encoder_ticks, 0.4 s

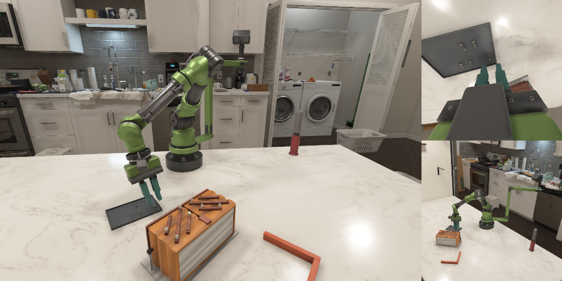R joints 13 42 -69 125 44 73 55, 167 -293 47, 23 8 -97, 28 95 15, 20. Camera 634 -599 417, -59 74 -33, 78 62 0
2192,2528,1262,3474,2554,2878,2676,20

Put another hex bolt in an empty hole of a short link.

2210,2562,1292,3471,2586,2863,2667,20
